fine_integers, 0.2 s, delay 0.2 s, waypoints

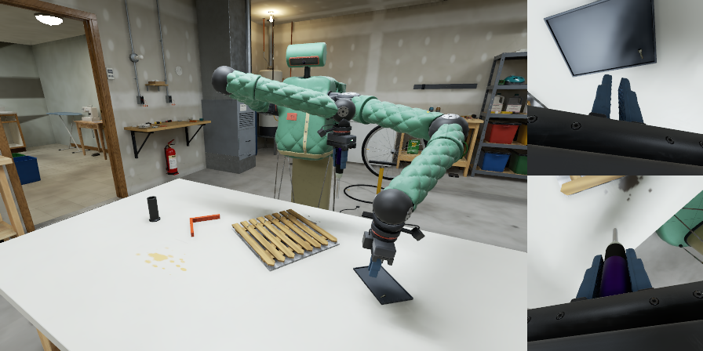R 536 330 269, -2 2 -100, -56 -83 0, 30. L 863 517 66, -8 -10 -99, 97 22 -10, 11. Base. Camera 1536 540 539, -83 -46 -31, -48 88 0
53578,32969,26888,-29985,9111,443,2965,86276,51687,6601,19502,24538,-2011,1100,0,0,0

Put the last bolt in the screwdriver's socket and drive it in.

53602,32934,26864,-29984,9111,440,1941,87705,53303,5719,14918,27726,-822,1100,-28,-69,0
